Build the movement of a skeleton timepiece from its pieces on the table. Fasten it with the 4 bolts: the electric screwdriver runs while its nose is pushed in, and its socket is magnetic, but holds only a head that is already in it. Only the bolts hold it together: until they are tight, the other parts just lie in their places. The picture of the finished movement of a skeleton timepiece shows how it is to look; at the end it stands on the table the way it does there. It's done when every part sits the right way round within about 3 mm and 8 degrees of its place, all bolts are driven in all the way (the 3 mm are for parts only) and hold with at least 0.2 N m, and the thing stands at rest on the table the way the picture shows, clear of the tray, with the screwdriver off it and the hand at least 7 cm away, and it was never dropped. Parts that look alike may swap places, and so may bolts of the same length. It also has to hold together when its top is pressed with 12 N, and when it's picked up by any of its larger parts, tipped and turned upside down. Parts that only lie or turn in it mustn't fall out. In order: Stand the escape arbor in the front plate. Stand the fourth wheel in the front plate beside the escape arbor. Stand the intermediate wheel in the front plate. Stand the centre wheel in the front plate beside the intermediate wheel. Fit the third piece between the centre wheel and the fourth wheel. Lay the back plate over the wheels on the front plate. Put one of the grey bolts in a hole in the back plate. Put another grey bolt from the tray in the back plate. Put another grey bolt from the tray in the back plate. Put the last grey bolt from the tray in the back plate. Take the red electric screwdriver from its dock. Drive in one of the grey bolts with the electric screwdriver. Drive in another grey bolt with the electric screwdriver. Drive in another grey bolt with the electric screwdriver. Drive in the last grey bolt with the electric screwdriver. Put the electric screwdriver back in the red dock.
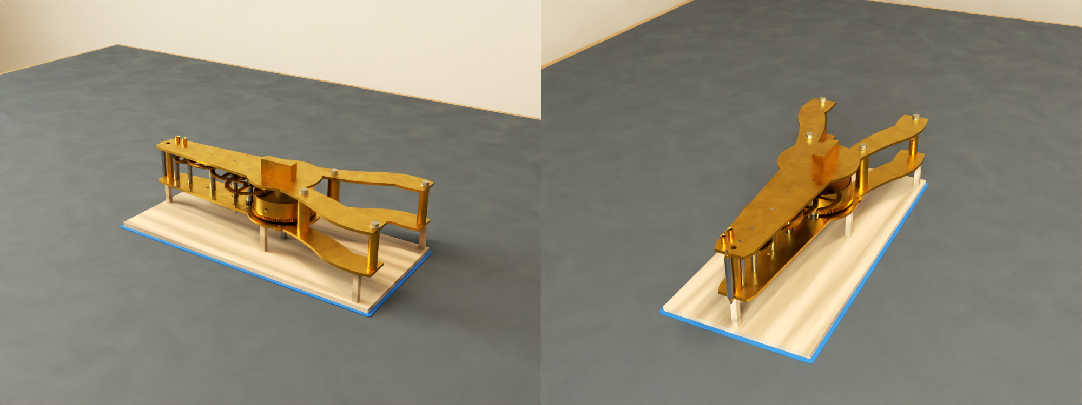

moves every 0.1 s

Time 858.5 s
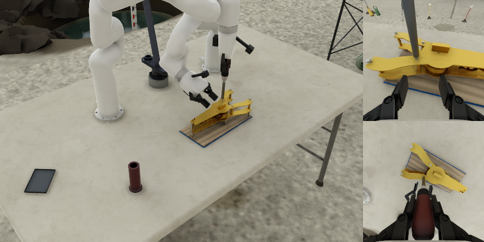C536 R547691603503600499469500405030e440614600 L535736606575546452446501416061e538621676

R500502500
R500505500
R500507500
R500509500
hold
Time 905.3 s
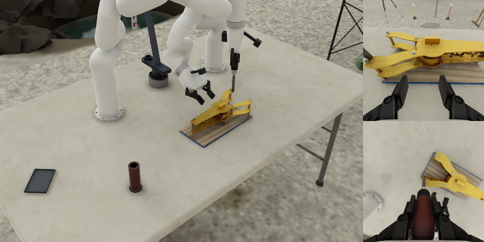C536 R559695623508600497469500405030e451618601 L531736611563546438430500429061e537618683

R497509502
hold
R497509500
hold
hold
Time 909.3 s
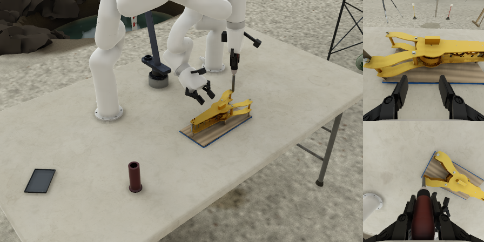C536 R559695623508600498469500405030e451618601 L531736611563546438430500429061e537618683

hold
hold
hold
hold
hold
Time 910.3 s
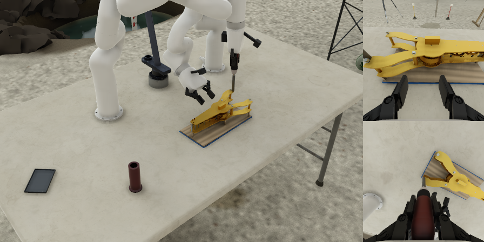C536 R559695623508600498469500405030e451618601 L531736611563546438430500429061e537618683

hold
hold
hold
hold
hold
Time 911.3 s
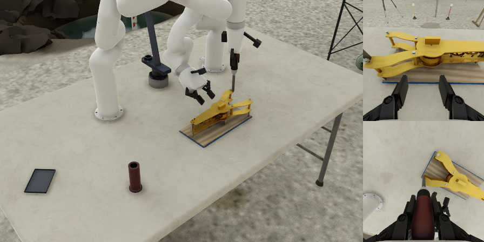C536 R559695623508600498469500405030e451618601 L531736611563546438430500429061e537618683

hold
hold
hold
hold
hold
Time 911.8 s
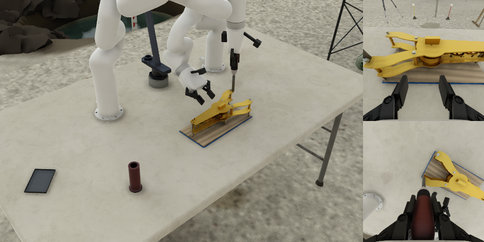C536 R559695623508600498469500405030e451618601 L531736611563546438430500429061e537618683

hold
hold
hold
hold
hold
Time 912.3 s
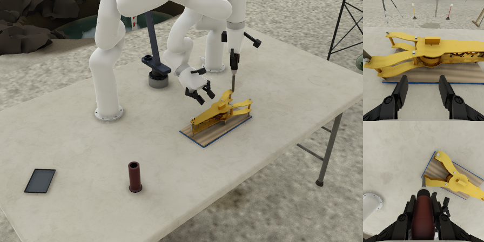C536 R559695623508600498469500405030e451618601 L531736611563546438430500429061e537618683

hold
hold
hold
hold
hold
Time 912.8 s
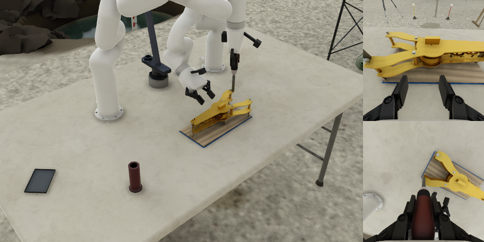C536 R559695623507600498469500405030e451618601 L531736611563546438430500429061e537618683

hold
hold
R499506500
R500504501
R500502501
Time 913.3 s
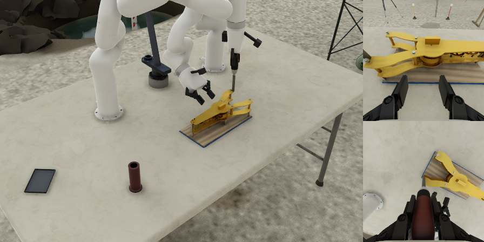C536 R559695623507600498469500405030e452618601 L531736611563546438430500429061e537618683

R500500501
R500498501
R500496500
R500492500
R501489500
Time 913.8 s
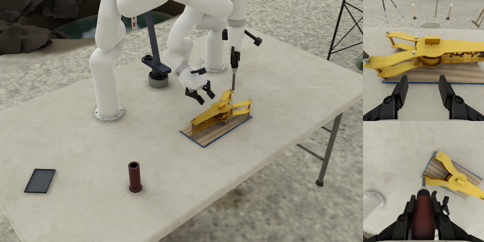C536 R559693624507600498469501405030e452618601 L531736611563546438430500429061e537618683

R500490500
R500493500
R500496500
R500498500
hold
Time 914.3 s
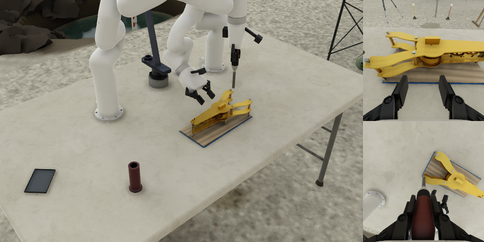C536 R559690624507600498469501405030e451618601 L531736611563546438430500429061e537618683

hold
hold
hold
hold
hold
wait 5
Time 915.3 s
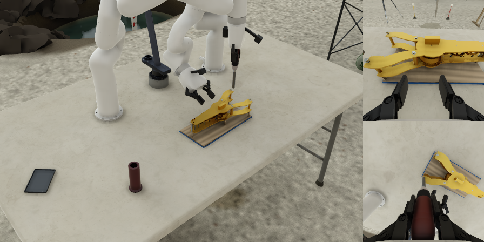C536 R559690624507600498469501405030e451618601 L531736611563546438430500429061e537618683

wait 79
R499500500
R498502500500500501500
R496503500500500502500
R495504500501500503500
R496503500
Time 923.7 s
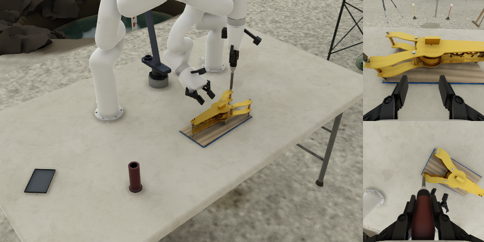C536 R557692624504600499469500405030e452618601 L531736611563546438430500429061e537618683

hold
hold
hold
hold
hold
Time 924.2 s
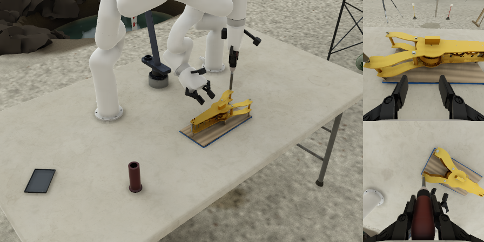C536 R557692623504600499469500405030e451618601 L531736611563546438430500429061e537618683

hold
R500499500500500501500
hold
hold
hold
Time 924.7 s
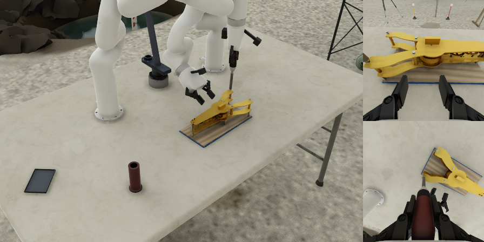C536 R557692623503600499469500405030e452618601 L531736611563546438430500429061e537618683

hold
hold
hold
hold
hold
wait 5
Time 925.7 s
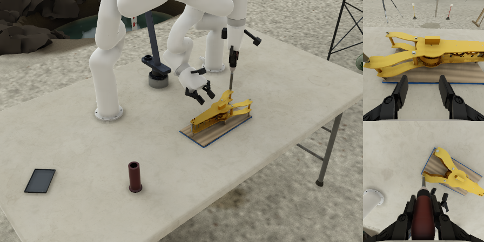C536 R557692623503600499469500405030e452618601 L531736611563546438430500429061e537618683

hold
hold
hold
hold
hold
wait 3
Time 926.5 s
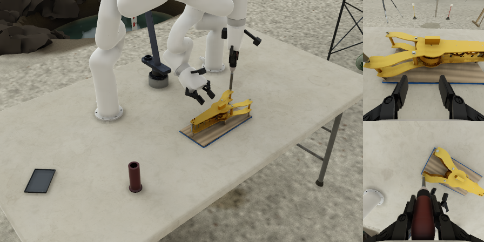C536 R557692623503600499469500405030e452618601 L531736611563546438430500429061e537618683

hold
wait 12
R500499500
R500498501
hold
hold
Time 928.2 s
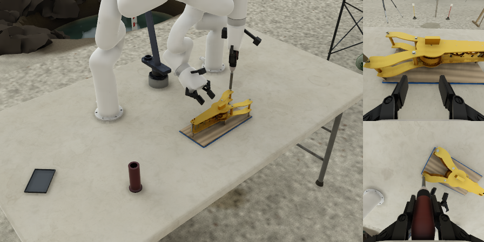C536 R557692624503600499469500405030e452618601 L531736611563546438430500429061e537618683

hold
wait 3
R501499499
R502499498
R502499498
hold
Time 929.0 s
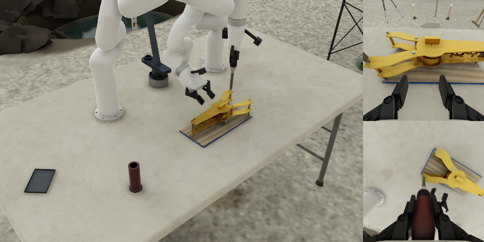C536 R558692623503600499469500405030e452618601 L531736611563546438430500429061e537618683

hold
hold
hold
hold
hold
R500499501
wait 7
R499500500
hold
hold
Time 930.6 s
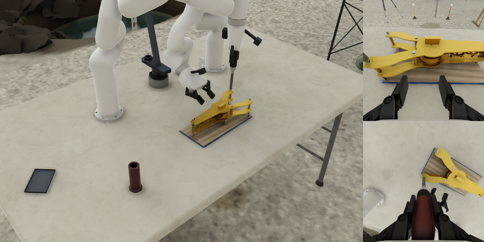C536 R558692623503600499469500405030e452618601 L531736611563546438430500429061e537618683

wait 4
R500500500
R500501500
R499502500
R499502499
R499502499
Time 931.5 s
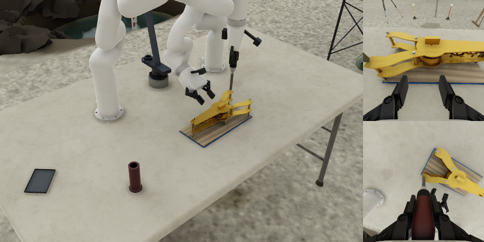C536 R557693623503600499469500405030e452618601 L531736611563546438430500429061e537618683

R499503500
R498503500
R498503500
hold
hold
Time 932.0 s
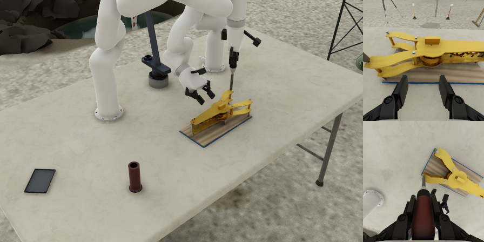C536 R557693623504600500469501405030e451618601 L531736611563546438430500429061e537618683

hold
hold
hold
hold
hold
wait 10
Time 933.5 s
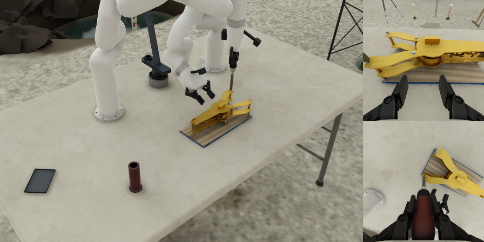C536 R557693623504600500469501405030e451618601 L531736611563546438430500429061e537618683

hold
hold
hold
hold
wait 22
R498504500
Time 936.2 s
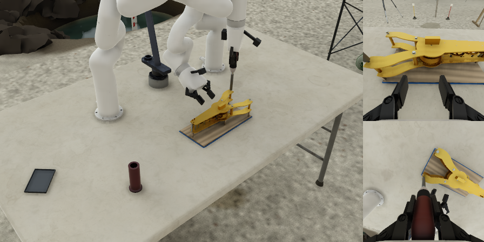C536 R557693623504600500469501405030e451618601 L531736611563546438430500429061e537618683

R498506500
R498507500
hold
R498507500
R498508500
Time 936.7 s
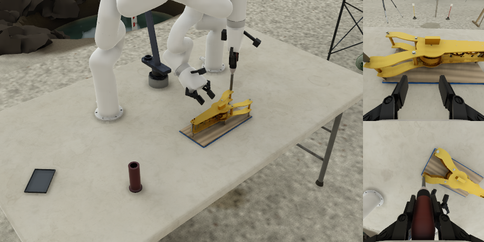C536 R557694623504600499469501405030e451618601 L531736611563546438430500429061e537618683

hold
R497508499
hold
hold
R498508500
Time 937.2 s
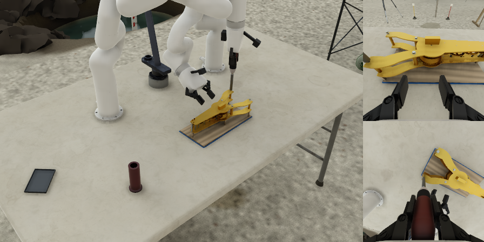C536 R557694623505600500469501405030e451618601 L531736611563546438430500429061e537618683

R497509500
hold
hold
hold
R497509499
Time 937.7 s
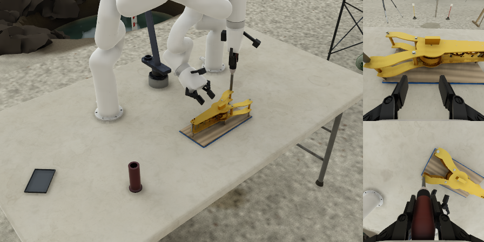C536 R557694623505600500469501405030e451618601 L531736611563546438430500429061e537618683

hold
hold
R497509500
hold
R497509500
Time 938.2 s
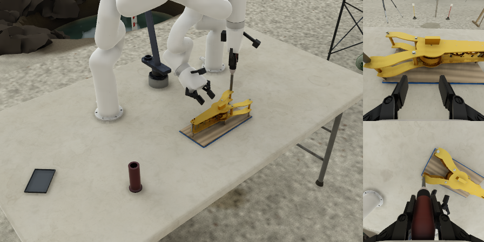C536 R557695623505600499469501405030e451618601 L531736611563546438430500429061e537618683

hold
hold
R497509499
hold
hold
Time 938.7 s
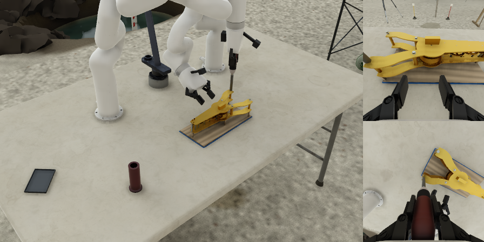C536 R557695623505600500469501405030e451618601 L531736611563546438430500429061e537618683

R497509500
hold
R497509500
hold
R497509499
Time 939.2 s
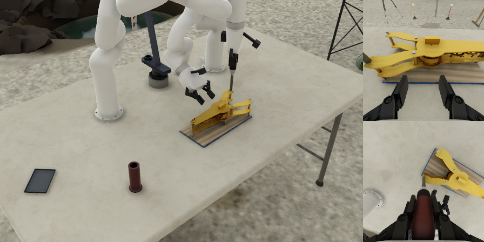C536 R557695623505600499469501405030e451618601 L531736611563546438430500429061e537618683

hold
hold
R496509499500501502500
hold
hold
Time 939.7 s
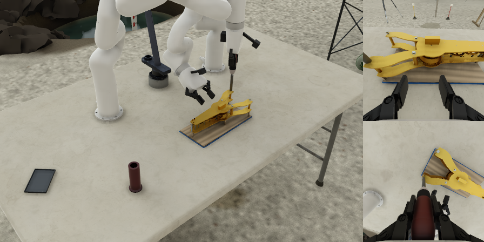C536 R557695623505600500469502405030e451618601 L531736611563546438430500429061e537618683

R497510500
hold
hold
hold
hold
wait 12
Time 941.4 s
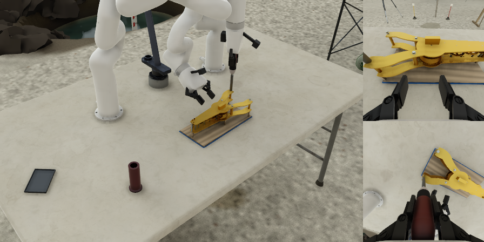C536 R557695623505600500469501405030e451618601 L531736611563546438430500429061e537618683

hold
hold
hold
hold
hold
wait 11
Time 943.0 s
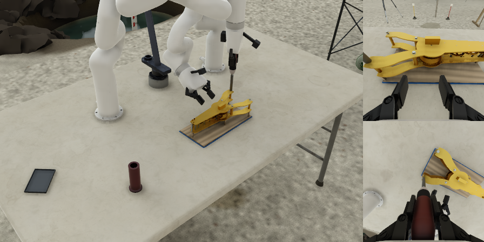C536 R557695623505600500469501405030e451618601 L531736611563546438430500429061e537618683

hold
hold
hold
hold
hold
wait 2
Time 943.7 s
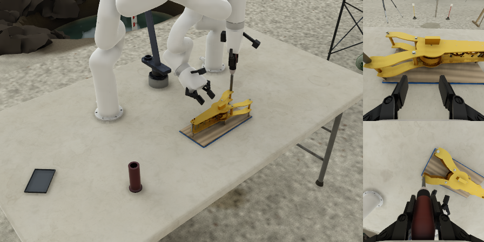C536 R557695623505600500469501405030e451618601 L531736611563546438430500429061e537618683

R497508500
R498506500
R498503500
R499500500
R499494500
R500486500
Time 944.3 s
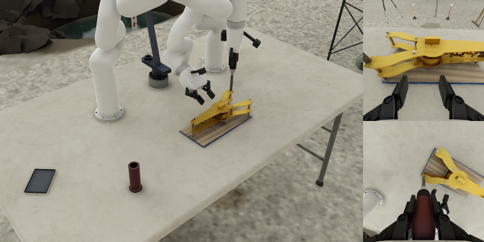C536 R557694623504600500469501405030e451618601 L531736611563546438430500429061e537618683

R507481494
R519483485
R525494476500500502500
R527498473
R527498474500500500500
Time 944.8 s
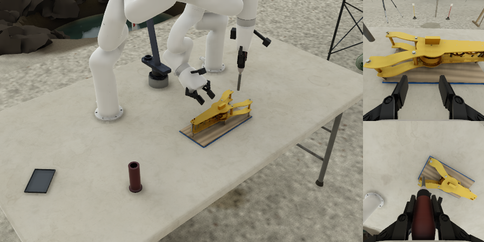C536 R567689615502600500469500405030e460623598 L531736611563546438430500429061e537618683

R526499474
R522500477500500501500
R518502484
R511505491
R504507497
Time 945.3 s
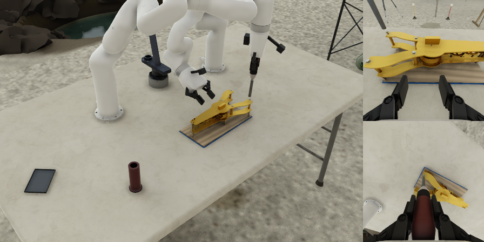C536 R577690604500600500469500405030e471631596 L531736611563546438430500429061e537618683

R500504499
R499502500
hold
hold
hold
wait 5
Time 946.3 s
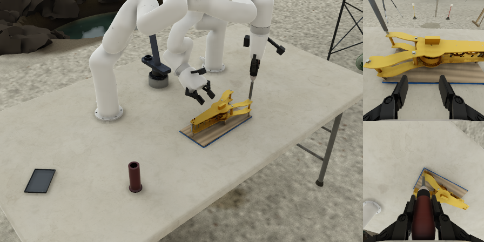C536 R577691604501600500469500405030e471631596 L531736611563546438430500429061e537618683

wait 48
R501500500
R501500499
R501500499
hold
hold
hold
hold
